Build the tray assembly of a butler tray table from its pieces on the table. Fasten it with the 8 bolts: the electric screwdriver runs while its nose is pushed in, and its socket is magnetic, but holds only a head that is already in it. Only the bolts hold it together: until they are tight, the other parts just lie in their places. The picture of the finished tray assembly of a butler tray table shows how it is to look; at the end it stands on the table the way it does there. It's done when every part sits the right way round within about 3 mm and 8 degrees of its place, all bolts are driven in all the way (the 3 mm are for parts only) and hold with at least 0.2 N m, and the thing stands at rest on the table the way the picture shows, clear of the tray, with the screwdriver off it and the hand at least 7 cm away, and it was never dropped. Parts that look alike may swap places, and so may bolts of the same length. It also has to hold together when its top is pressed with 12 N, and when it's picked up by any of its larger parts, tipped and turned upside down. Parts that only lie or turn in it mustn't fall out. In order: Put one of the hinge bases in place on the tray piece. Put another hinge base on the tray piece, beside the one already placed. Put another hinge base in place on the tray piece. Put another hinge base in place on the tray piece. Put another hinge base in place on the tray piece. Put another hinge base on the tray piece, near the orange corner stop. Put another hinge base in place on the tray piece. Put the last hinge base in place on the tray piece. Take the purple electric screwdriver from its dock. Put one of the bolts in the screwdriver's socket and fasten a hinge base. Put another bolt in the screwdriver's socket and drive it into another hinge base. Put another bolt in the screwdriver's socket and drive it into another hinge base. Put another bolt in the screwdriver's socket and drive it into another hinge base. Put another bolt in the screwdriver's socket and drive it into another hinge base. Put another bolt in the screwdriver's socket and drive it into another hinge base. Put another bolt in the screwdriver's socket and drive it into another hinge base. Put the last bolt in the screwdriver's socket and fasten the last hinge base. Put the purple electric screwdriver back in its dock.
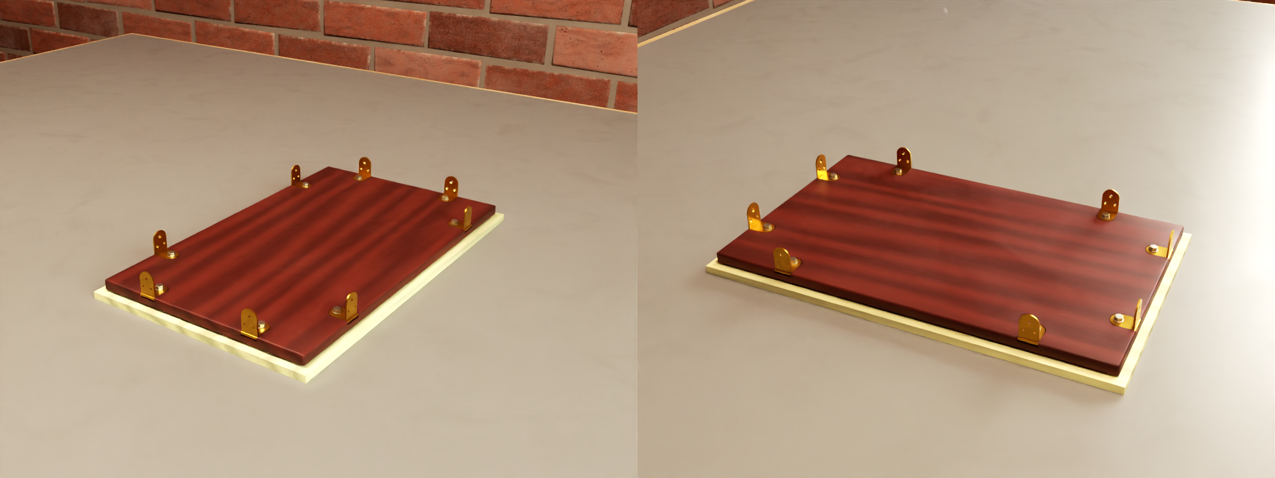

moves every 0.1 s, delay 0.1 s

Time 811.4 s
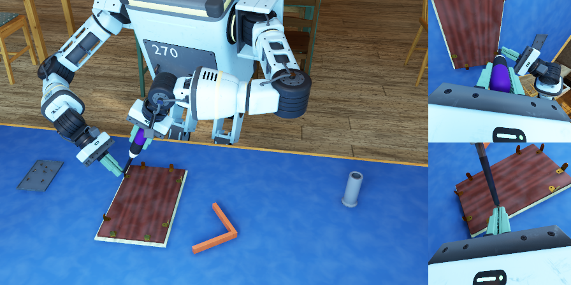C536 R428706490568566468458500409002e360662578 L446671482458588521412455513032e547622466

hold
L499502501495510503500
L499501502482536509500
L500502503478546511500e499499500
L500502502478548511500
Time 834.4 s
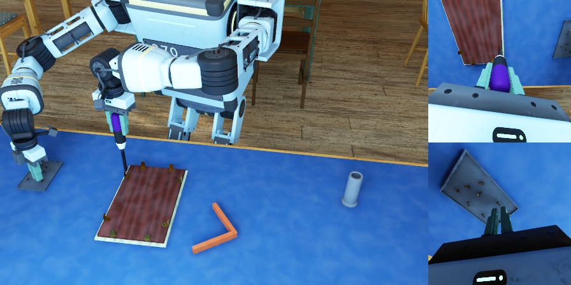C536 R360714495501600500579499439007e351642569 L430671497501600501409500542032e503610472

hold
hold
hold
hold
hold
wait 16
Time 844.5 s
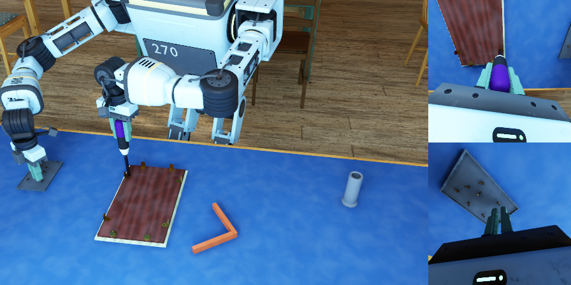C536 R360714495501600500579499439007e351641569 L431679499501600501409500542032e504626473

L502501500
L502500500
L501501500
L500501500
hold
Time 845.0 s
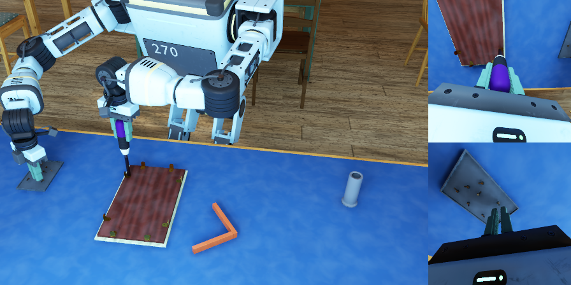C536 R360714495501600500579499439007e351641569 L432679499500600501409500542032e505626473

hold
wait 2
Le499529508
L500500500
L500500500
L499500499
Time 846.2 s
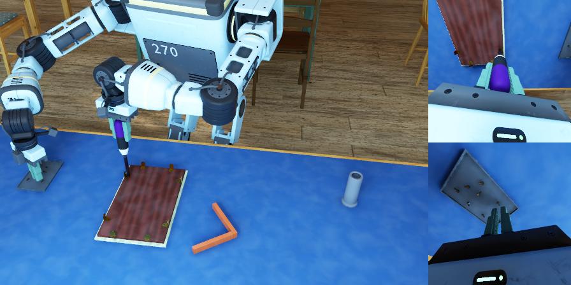C536 R360714495501600500579499439007e351641569 L431679499501600501409501542032e503633475

L502500499
L502500500
L502500501
L501500502
L500500502
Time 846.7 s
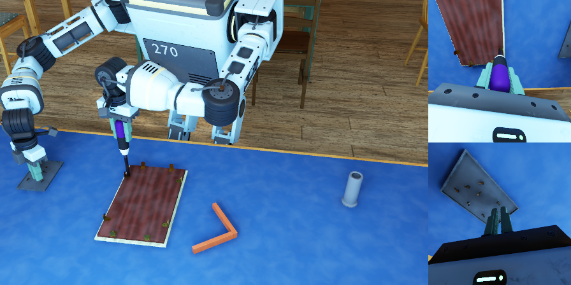C536 R360714495501600500579499439007e351641569 L432679499500600501409499542032e505634475

L499501502
L498500501
L498500500
L499500498
hold
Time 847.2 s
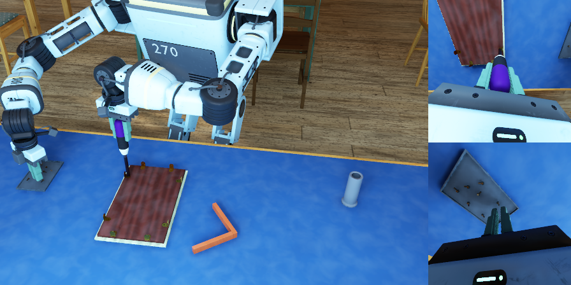C536 R360714495501600500579499439007e351641569 L431679499501600500409501542032e503633475

L501500498
L502500498
hold
L502500500
hold
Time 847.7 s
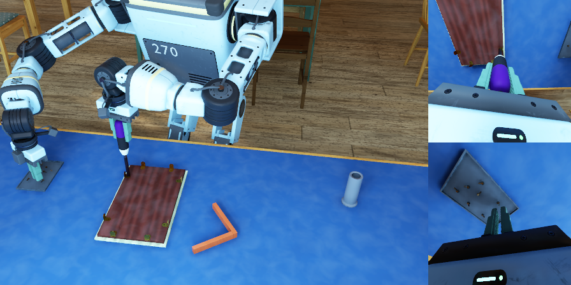C536 R360714495501600500579499439007e351641569 L431679499500600502409500542032e504634475

L502501501
hold
L501500500
L500500500
hold
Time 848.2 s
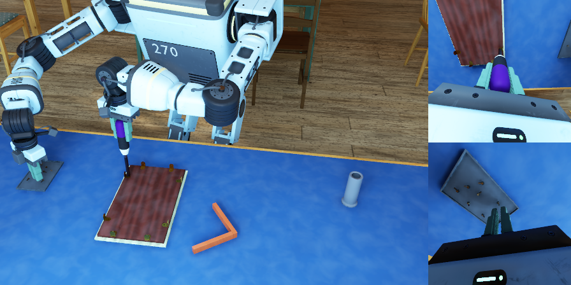C536 R360714495501600500579499439007e351641569 L432679499500600501409499542032e505634475

hold
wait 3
L501502500
L501504500
L501506500
hold
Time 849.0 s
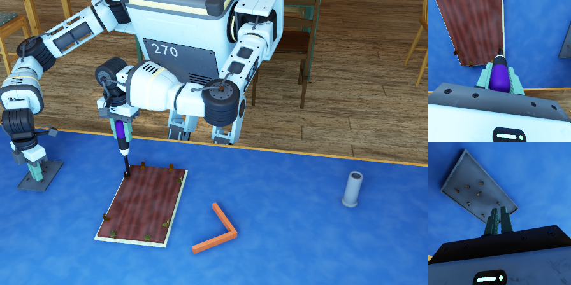C536 R360714495500600499579499439007e351641569 L432679499500600501409500542032e504634475

L501505499
hold
hold
L501504500
hold
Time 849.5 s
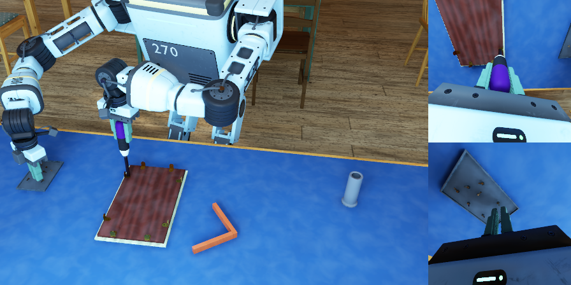C536 R360714495501600500579499439007e351641569 L431680499500600501409500542032e504634475

hold
Le499514505
hold
hold
hold
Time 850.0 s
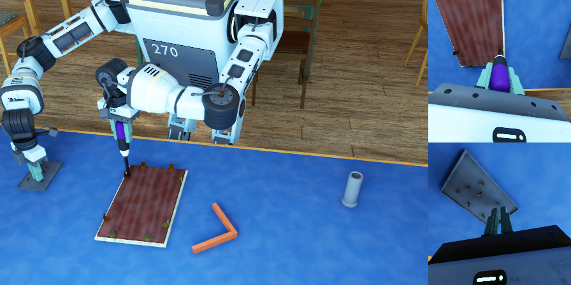C536 R360714495501600500579499439007e351642569 L431680499500600501409500542032e504637476

hold
hold
hold
L501504499
hold
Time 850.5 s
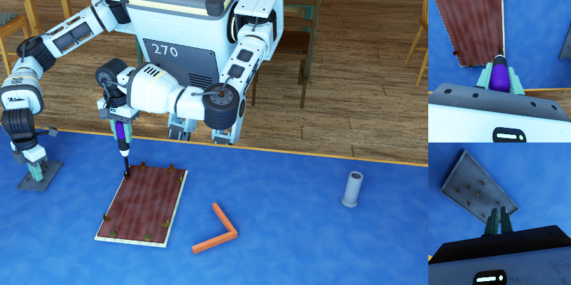C536 R360714495501600500579499439007e351642569 L431680499500600501409500542032e504637476

hold
hold
hold
L501504500
hold
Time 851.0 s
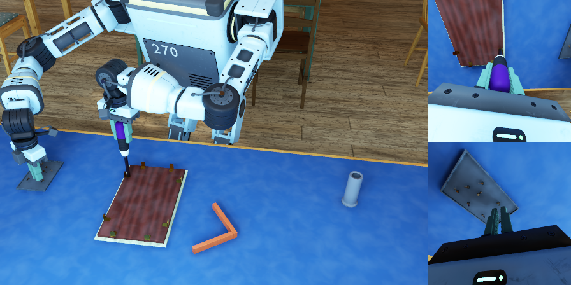C536 R360714495501600500579499439007e351642569 L431680499500600501409500542032e504638476

hold
hold
hold
L501504499
hold
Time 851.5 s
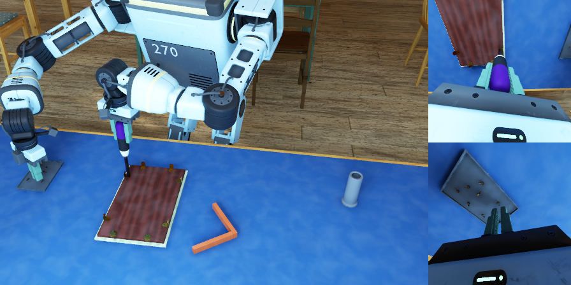C536 R360714495501600500579499439007e351642569 L432680499500600501409500542032e504638476

hold
hold
L501504500
hold
hold
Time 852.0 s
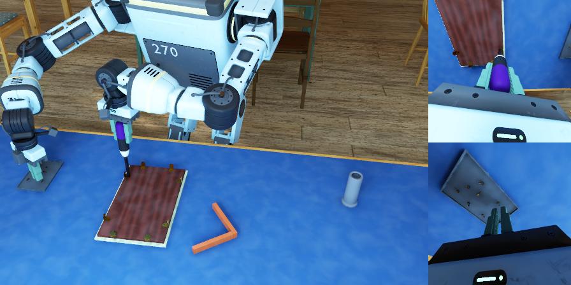C536 R360714495501600500579499439007e351642569 L432680499500600501409500542032e504638476

R500501500
R500504500500499500500 L501504499
R500507500500498500500
R501510500500497500500
R501512500500497500500
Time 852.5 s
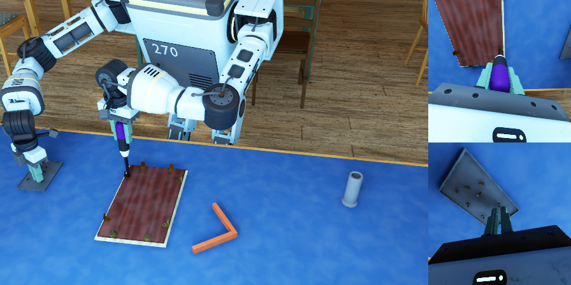C536 R360716495501600499581499441007e351642569 L431680499500600501409500542032e504638476

R500509500
R500505500
hold
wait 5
R499500499
hold
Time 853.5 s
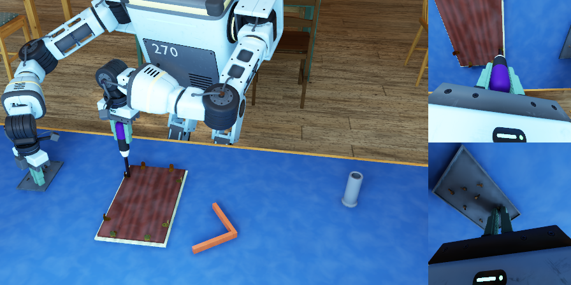C536 R360719495501600500582499443007e352644569 L431680499500600501409500542032e504638476

R499500498
hold
R500501499
R500501500
hold
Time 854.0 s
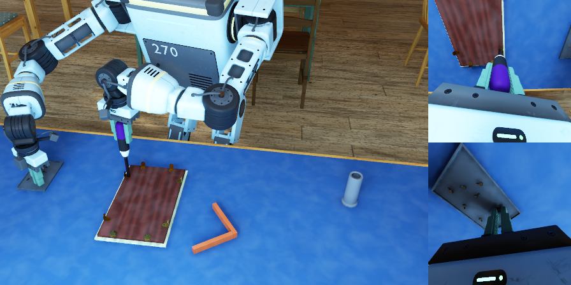C536 R360719494501600499582499442007e352644569 L431680499500600501409500542032e504638476

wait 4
R501500501
hold
R500501499
hold
hold
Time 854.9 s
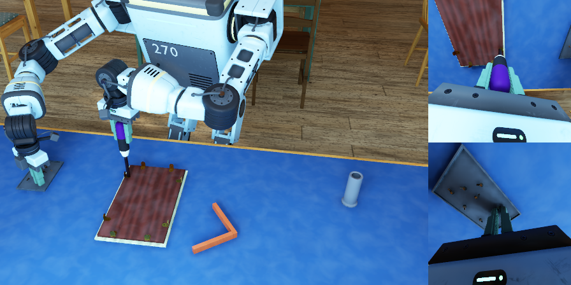C536 R360719495501600500582499442008e352644569 L432680499500600501409500542032e504638476

hold
hold
hold
R500501499500500500493
hold
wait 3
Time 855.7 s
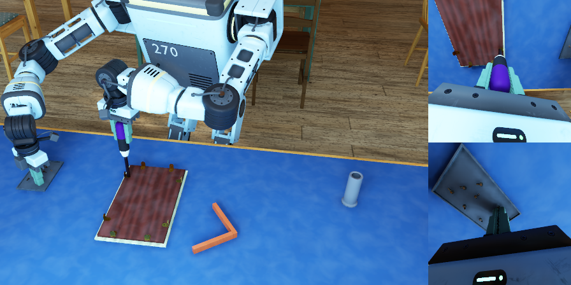C536 R360719495500600500582500442002e353644568 L431680499500600501409500542032e504638476

hold
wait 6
R500500500 L504503495504500502500
R500499500 L509502488509500506500
R500496500 L512503483513500509500
R499493500 L513504482514500510500
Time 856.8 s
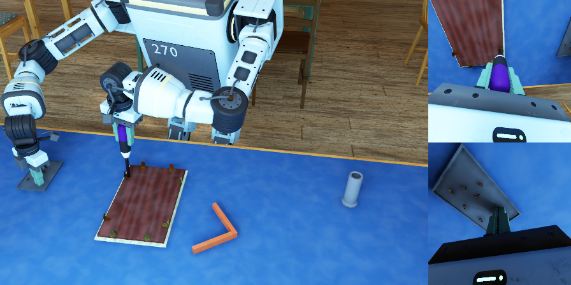C536 R360719495501600500582499443002e352644569 L434680496493599510410490542032e510639475

R499493500 L513505482513500510500
R499494500 L513506483512500509500
R500495500 L509504488509500507500
R500496500 L505501494505500503500
L501494498
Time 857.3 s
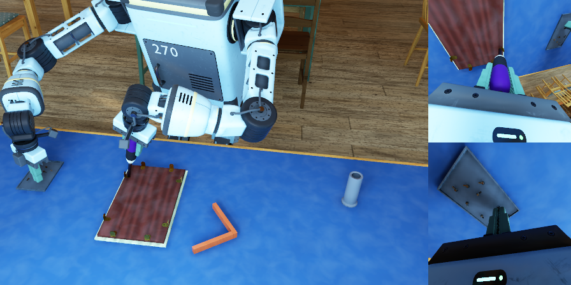C536 R360716495500600500582499443002e351642569 L440682488477592532413466537032e527646474

L500488500
L500486500
L500488500
L500491500
hold
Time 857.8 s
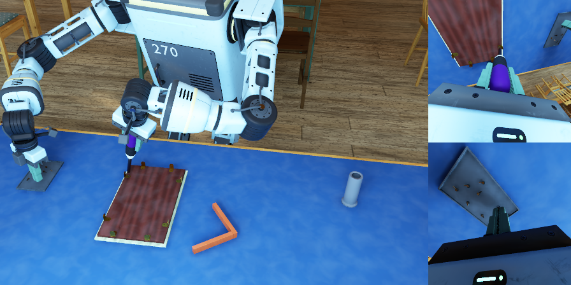C536 R360715495501600500582499442002e351642569 L440677488478592532413467537032e527644473

hold
hold
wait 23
R500499500
R500497500
R501494500
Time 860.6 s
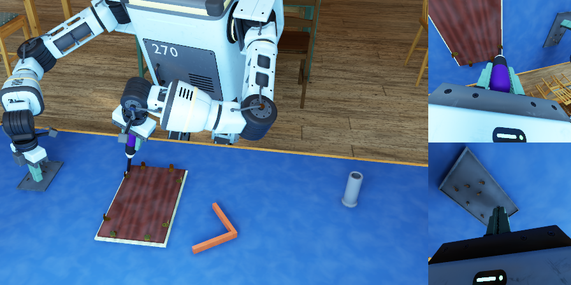C536 R360715495501600500582499442002e351642569 L440676488478592532413466537032e527644473

R508491499499504497500
R517489499498510494500
R530490499497517490500
R541492498497523486500e500505507 L500499500500500501500
R549494496498528482500 L502496499499500502500
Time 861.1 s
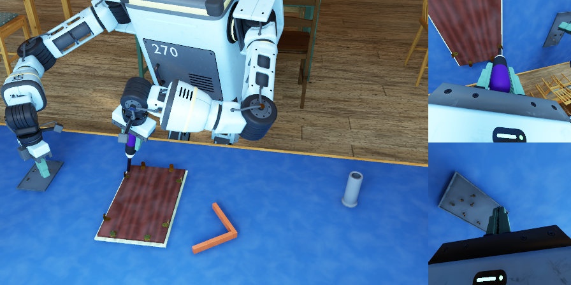C536 R369710494511599495569489428002e351642571 L440676488478592532413466537032e527644473

R552495496499530480500 L504491497498499503500
R553496497500529479500 L508486492497498506500
R553494496502529478500 L512481487495498509500
R554493496504528477500e506515506 L514480487495498511500
R554493496506527476500 L512483488495498510500
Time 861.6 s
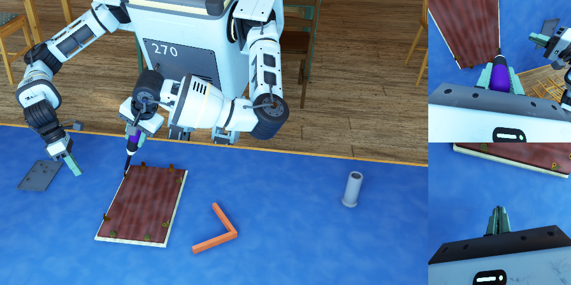C536 R397707492541589482514474404002e353650575 L444669484467591525417459537032e534643472

R552494496508526476500 L508489492496499507500
R551495496509524475500 L504495497
R544496497508520478500 L502499499500499501500
R535498497507516483500
R523500498505510489500 L500499500
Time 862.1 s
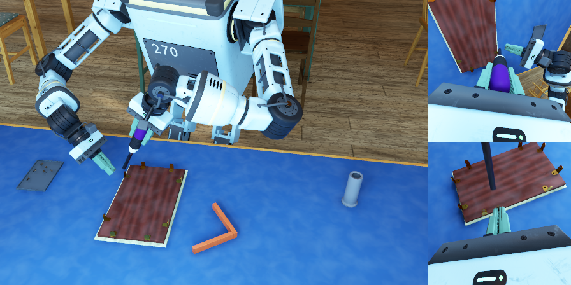C536 R424704490565570470464493407002e359660578 L447666481458589521420454537032e543642472

R514501499502505494500
R505500499
hold
hold
hold
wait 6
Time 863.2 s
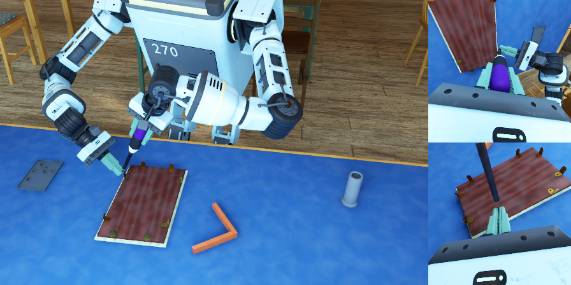C536 R429705489568565467457499410002e362663578 L447666481458589521420454537032e543642472

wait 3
L500500500
L498503501
L497506501
L497506502
L498504502503494499500
L499503501510478496500e500502501
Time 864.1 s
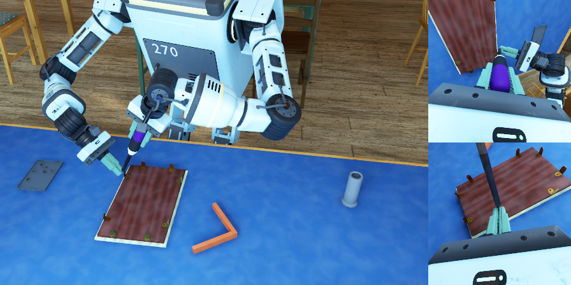C536 R429705489568565467457499410002e362663578 L446668481458589521419454536032e542643472

L499502500517465493500
L499501499519460492500
L499501499513472494500
L499500501496506502500
L499500502482535508500
